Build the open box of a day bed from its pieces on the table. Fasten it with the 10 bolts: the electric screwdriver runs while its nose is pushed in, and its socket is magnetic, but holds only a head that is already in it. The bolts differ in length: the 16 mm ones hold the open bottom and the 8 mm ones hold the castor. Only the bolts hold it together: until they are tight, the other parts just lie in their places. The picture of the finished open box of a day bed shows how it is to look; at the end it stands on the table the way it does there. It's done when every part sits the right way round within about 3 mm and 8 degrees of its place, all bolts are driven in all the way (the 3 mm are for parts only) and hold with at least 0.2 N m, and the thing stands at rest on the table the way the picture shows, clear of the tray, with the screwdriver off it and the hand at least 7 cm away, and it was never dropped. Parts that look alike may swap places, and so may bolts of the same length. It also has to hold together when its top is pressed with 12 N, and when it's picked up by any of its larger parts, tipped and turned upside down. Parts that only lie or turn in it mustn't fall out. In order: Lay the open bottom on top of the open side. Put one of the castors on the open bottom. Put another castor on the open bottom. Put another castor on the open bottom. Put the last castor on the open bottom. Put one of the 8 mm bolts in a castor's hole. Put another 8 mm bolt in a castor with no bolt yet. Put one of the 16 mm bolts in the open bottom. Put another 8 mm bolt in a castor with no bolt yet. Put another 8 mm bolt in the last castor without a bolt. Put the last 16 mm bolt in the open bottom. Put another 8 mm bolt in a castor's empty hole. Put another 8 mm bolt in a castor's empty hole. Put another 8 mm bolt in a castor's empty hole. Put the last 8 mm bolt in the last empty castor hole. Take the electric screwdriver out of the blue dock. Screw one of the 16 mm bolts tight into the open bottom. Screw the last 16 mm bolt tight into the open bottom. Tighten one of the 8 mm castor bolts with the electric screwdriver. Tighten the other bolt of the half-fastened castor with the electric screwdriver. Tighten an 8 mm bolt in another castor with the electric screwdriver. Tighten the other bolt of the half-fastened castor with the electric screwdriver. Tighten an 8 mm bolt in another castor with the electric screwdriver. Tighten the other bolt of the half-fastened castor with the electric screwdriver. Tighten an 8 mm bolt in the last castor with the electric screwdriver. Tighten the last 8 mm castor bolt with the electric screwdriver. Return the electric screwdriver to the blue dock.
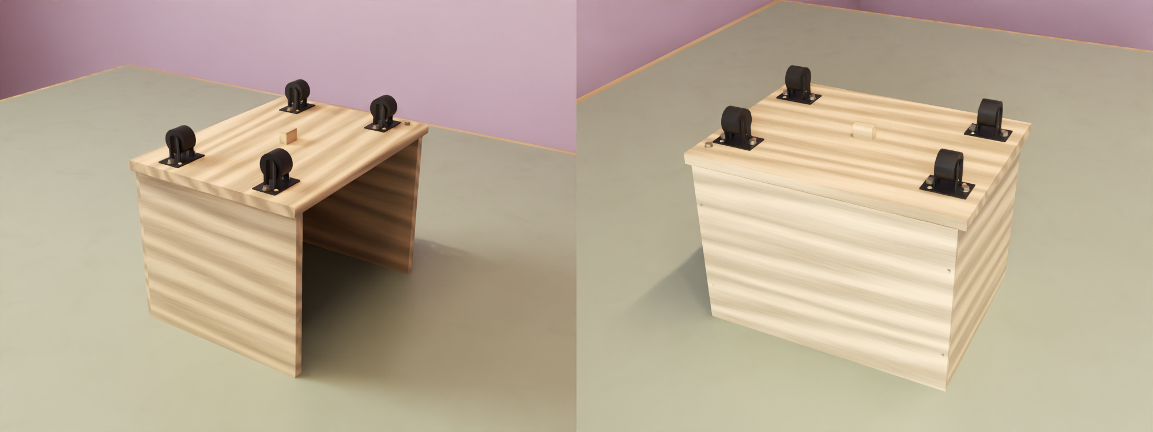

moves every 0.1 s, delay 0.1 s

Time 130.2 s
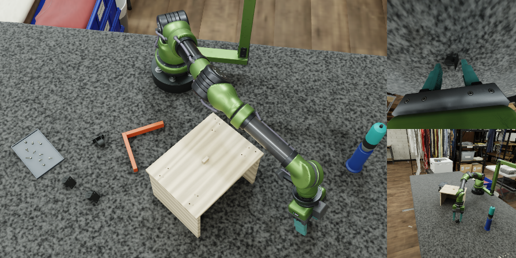C558 R573770345520596482567500574047e508701409

R501510500
R501506500
R501503500
R500501500
hold
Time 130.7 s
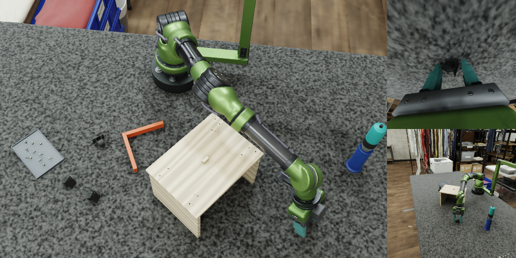C558 R573774345520596482567500574047e509703409

R500500500500500500460
R500500500500500500460
R500500500500500500460
hold
hold
R500501500500500500490
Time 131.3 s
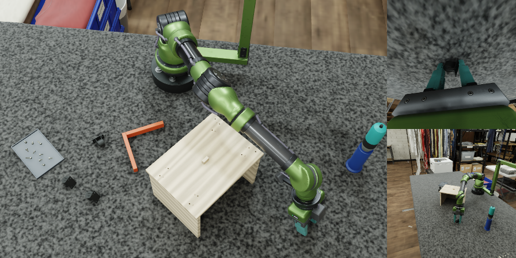C558 R574774345520596482567500574031e509703409

R499503499500500500490
R499503499500500501490
R499502499500501501490
hold
R499502499499500500500
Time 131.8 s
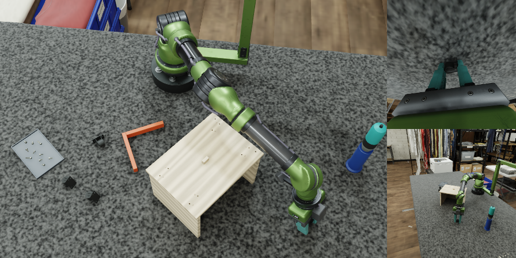C558 R574774345520597483567499574030e509703409

hold
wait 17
R499500500
R499497500
R497489500500500501500
R494481500500499501500
